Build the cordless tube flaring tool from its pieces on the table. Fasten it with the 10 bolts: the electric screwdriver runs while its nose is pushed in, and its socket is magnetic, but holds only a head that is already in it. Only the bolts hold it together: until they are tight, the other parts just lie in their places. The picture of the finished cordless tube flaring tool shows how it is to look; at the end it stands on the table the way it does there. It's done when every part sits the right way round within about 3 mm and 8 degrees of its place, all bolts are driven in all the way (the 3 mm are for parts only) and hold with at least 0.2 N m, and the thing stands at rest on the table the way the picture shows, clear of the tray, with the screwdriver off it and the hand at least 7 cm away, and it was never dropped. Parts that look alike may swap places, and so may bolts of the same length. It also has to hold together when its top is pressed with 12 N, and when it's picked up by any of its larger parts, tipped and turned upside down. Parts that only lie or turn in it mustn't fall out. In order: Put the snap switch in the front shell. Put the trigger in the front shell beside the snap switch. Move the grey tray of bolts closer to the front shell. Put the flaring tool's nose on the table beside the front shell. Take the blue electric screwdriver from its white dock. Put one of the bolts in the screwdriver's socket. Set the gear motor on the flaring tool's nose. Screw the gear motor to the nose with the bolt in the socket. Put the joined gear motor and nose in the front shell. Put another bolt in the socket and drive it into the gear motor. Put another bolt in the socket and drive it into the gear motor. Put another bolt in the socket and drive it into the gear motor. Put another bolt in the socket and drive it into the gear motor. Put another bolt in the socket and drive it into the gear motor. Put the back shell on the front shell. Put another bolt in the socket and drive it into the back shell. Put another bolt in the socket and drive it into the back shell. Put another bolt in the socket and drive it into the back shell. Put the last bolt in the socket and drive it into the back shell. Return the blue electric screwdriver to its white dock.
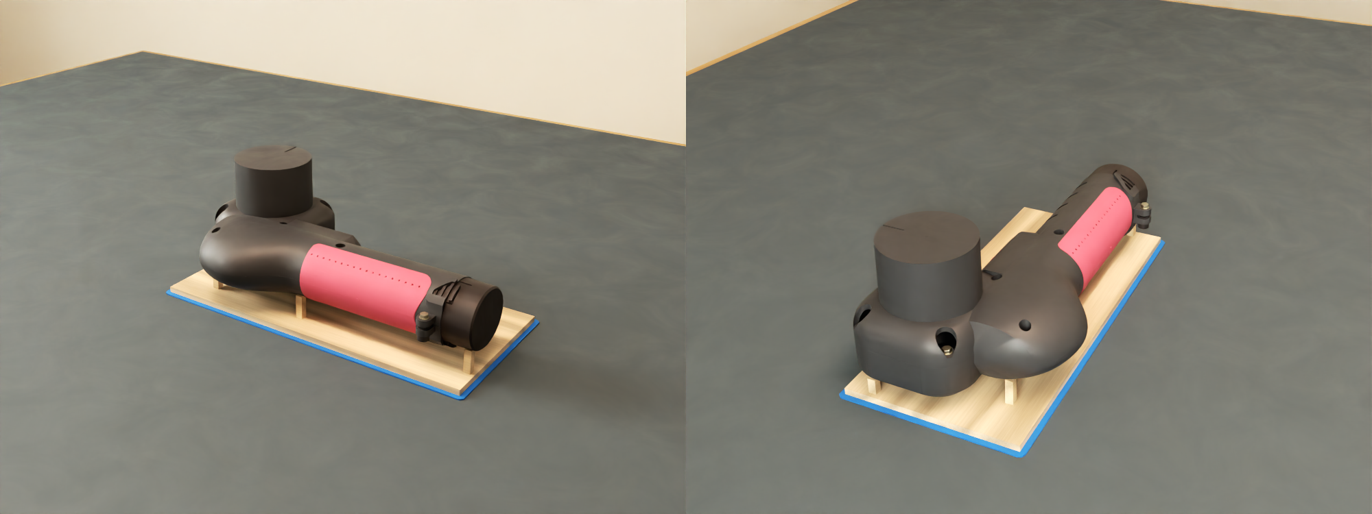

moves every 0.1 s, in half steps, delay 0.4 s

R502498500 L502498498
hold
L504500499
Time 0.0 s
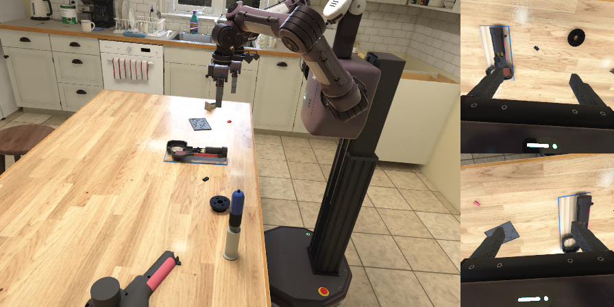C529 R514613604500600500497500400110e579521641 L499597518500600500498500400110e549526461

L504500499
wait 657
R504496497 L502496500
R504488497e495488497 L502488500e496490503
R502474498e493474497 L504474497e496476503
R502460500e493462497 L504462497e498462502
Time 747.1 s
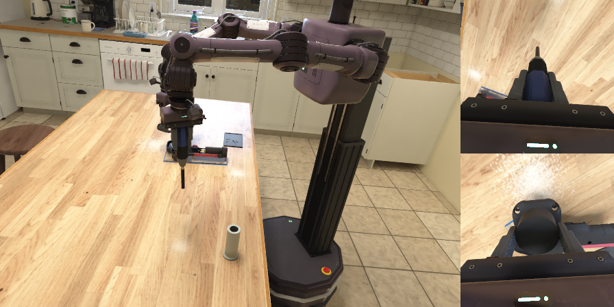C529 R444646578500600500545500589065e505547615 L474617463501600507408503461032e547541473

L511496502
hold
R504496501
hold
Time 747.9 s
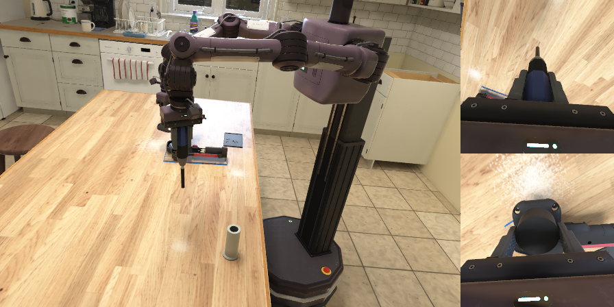C529 R444646579500600499545500589065e505547615 L474617463501600507408503461032e546541474

hold
R508494499500510500500
R515490493500524500500
R522486488500546500500
R531480480500568498500
R537476477502582498500
R538474475502588498500e500502500
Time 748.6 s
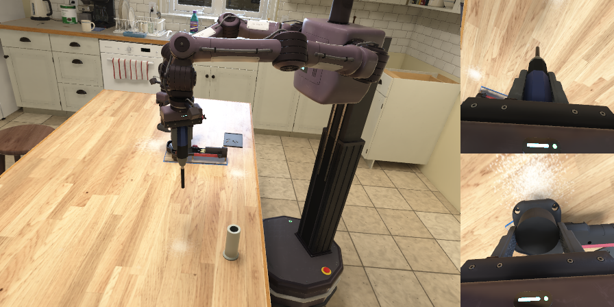C529 R444646578500600499548501588065e505547616 L474617463501600507408503461032e546541474

R536482475502584498500e499496494
R531496478502572498500
R522512486500548500500
R513526496500520500500
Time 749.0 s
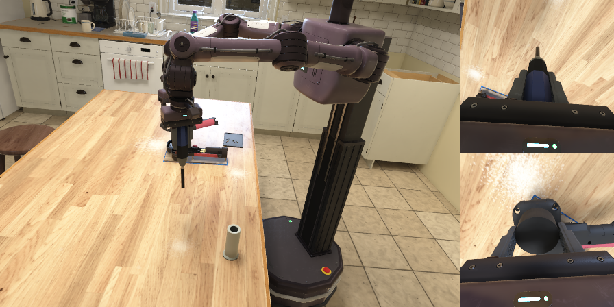C529 R450642574500600499583501556065e505548619 L474617463501600507408503461032e546541474

R504520499
R502508502
hold
hold
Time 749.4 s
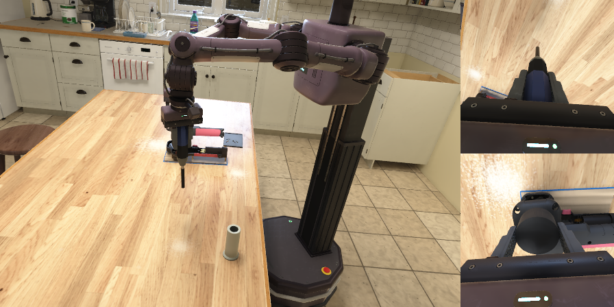C529 R456642570500600500600500506065e506549620 L474617463501600507408503461032e546542474

hold
hold
hold
hold
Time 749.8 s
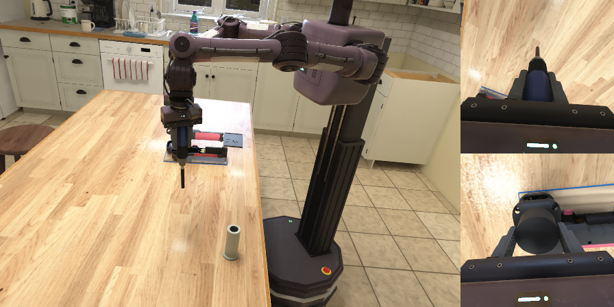C529 R456645570500600500600500504065e505551620 L474617463501600507408503461032e546542474

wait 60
R504502501
R504518499
R502530500
R502532502498500500500
R504528501
R504526501
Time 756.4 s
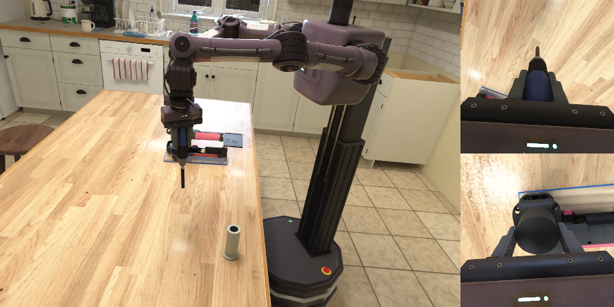C529 R456645570500600500600500504065e505551620 L474617463501600507408503461032e546542474

R504522501
R502518502
R500514500
hold
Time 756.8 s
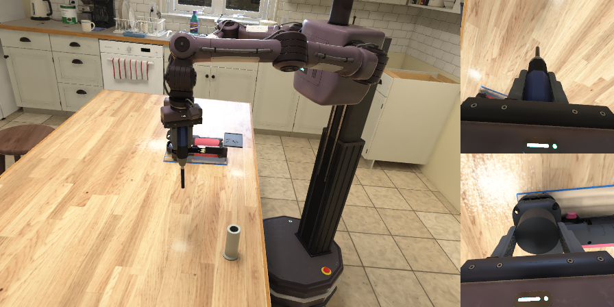C529 R456653570500600499600500504065e505555619 L474617463501600507408503461032e546542474

hold
hold
hold
hold
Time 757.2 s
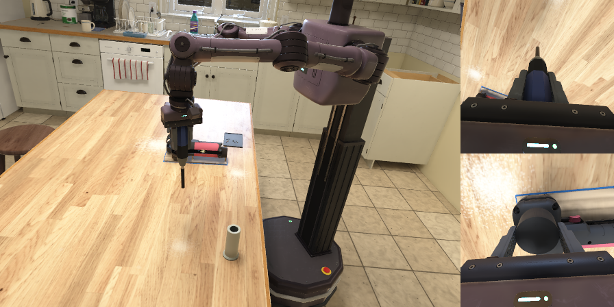C529 R455657570500600499600500504065e505557617 L474617463501600507408503461032e546542474

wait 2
R504502501
R504510501
R506512501
R508508501
R506506501500500502500
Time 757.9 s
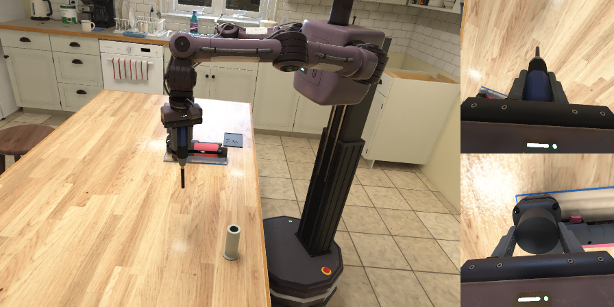C529 R455658570500600499600500504065e505558617 L474617463501600507408503461032e546542474

R506504501
R506502501
hold
R506500499
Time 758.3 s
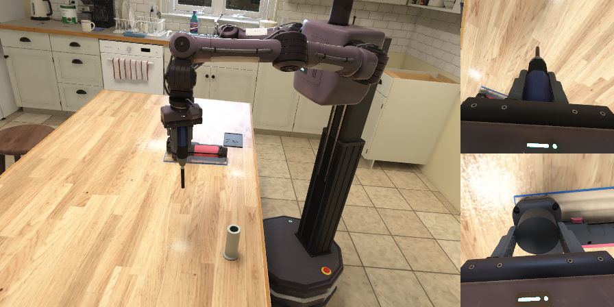C529 R455661570500600499600500504065e505559617 L474617463501600507408503461032e546542474

hold
R506500501
R506500501500498500500
R506500501
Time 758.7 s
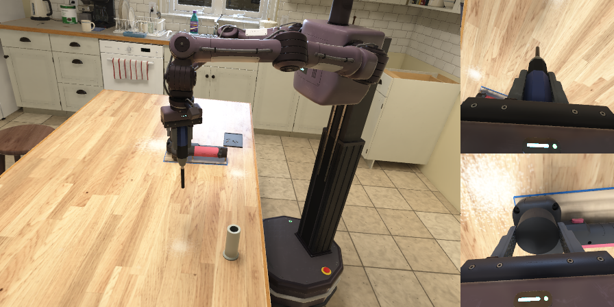C529 R456661570499600499600501504065e505560617 L474617463501600507408503461032e546542474

R506500501500500500500
hold
hold
hold
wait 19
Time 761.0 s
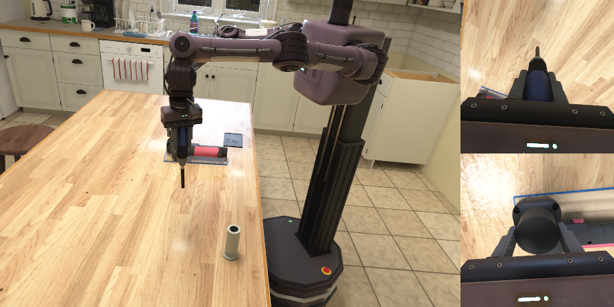C529 R455662570500600499600500504065e505560616 L474617463501600507408503461032e546542474

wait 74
R506500501500500500519
R506502501
hold
hold
hold
R502498502500500502500
hold
R504490501
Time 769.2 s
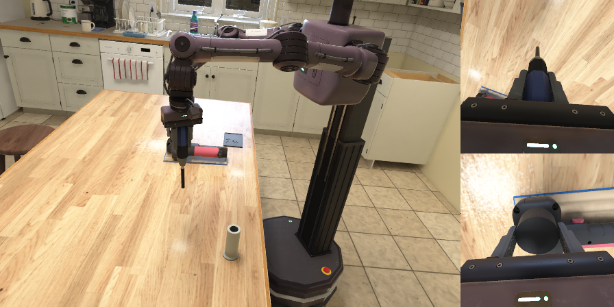C529 R456662570500600499600500504068e505560616 L474617463501600507408503461032e546542474

R504478501
R504462499
R504448499
R504450499
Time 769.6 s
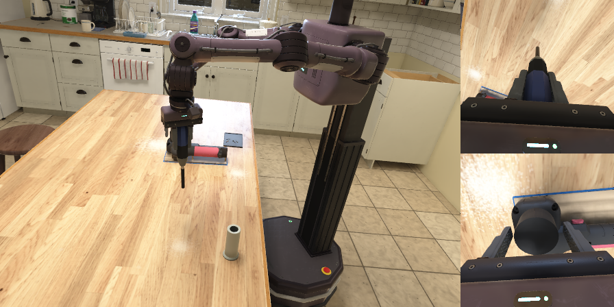C529 R456662570499600500600501504084e505560616 L474617463501600507408503461032e546542474

R504464501
R504480501
R502490502
hold
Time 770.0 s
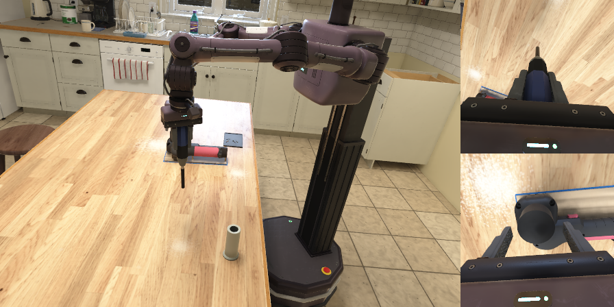C529 R456653569499600499600501504084e505556619 L474617463501600507408503461032e546542474

hold
R504498499
hold
hold
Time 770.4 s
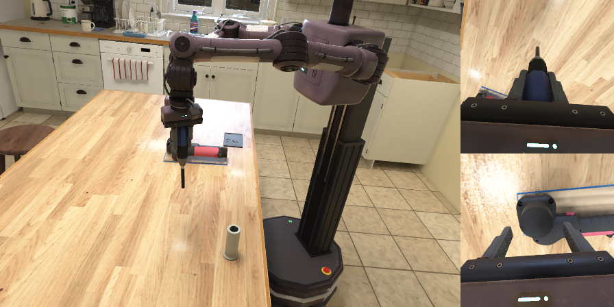C529 R456650570499600499600501504084e505554620 L474617463501600507408503461032e546542474

B500500499
B500500492
B500500480
B500501468
B499501457
B499501447
B499501439
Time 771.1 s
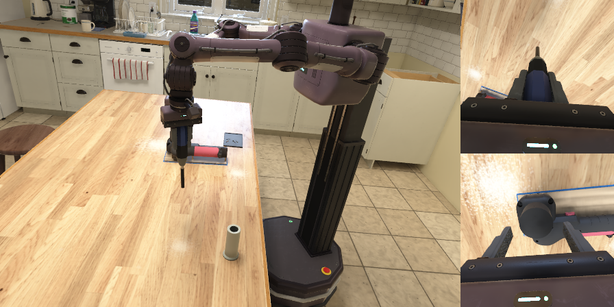C529 R456650571499600500600501503084e506554621 L473617464501600507408503461032e546542475

B500501433
B500501428
B499501425
B499501425
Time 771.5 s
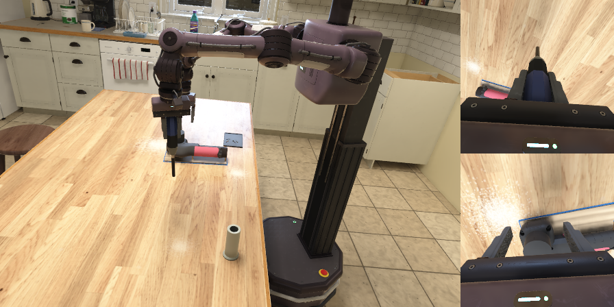C529 R459650590499600500600501490084e515554634 L462617483502600507404503473032e536542484

B499501427
B499501431
B499501436
B500501443
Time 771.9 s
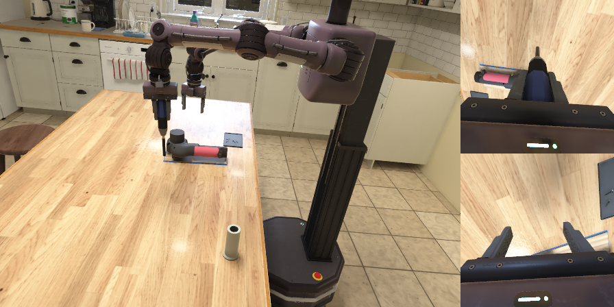C529 R469650624499600500595501469084e534554653 L449617518503600506400503495032e521542503

B500500452
B500500463
B500500475
B500500487
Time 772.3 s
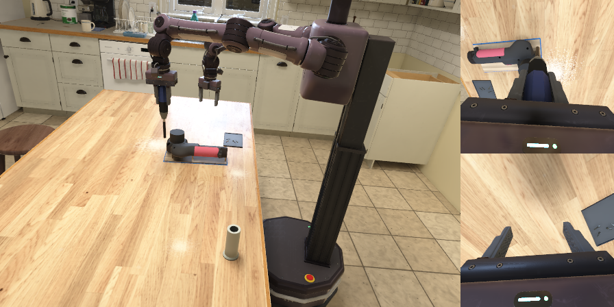C529 R487650653499600500586501449084e556554668 L444617554504600505401503517032e511542524

hold
hold
hold
hold
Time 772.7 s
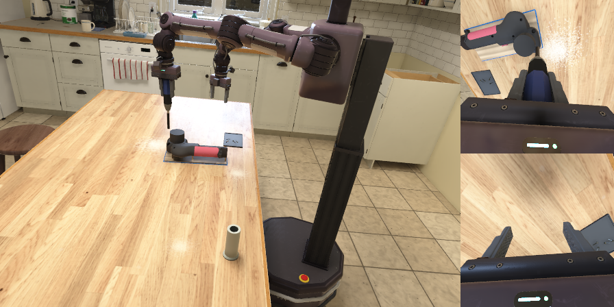C529 R499650668499600500579501439084e569554675 L445617575505600505404503528032e508542536

hold
hold
hold
hold
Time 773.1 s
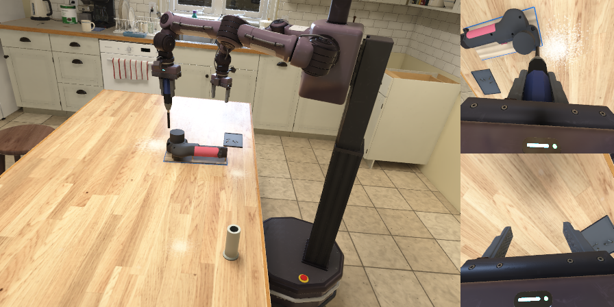C529 R500650668499600500579501439084e570554675 L445617575505600505404503529032e507542537

hold
hold
L509496496
hold
hold
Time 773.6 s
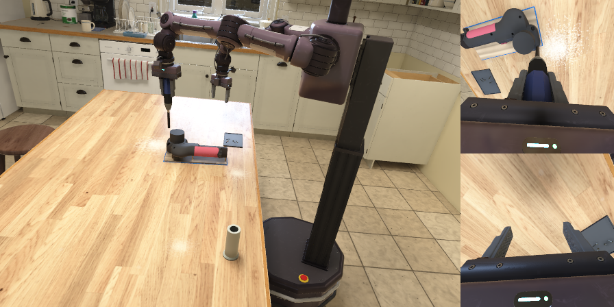C529 R500650668499600500579501439084e570554675 L445617575505600505404503529032e507542537

hold
hold
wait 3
R505500491500502500495
R510504476500508500500
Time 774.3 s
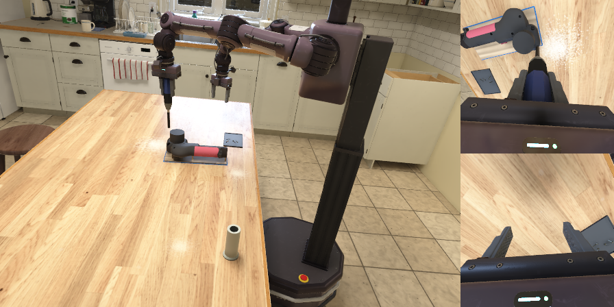C529 R500650668499600500579501439084e570554675 L445617575505600505404503529032e508542538

R517510456500514500484
R521516437500522500500
R527522422500528500471
R529524414500530500500
R529526412500530500480
